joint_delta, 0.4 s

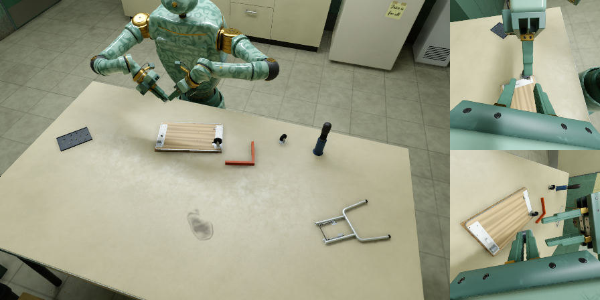R joints 87 24 -59 105 -114 80 -136, 515 52 958, 3 76 -65, -13 65 75, 7. L joints 112 53 -82 113 133 -71 -28, 517 103 984, 11 -67 -73, -95 14 -28, 37. Torso joints 180. Base. Camera 1450 644 1854, -62 -20 -76, -31 95 1

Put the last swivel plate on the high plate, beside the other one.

R500500500500500500500494 L504508504498515488497500 B500500500
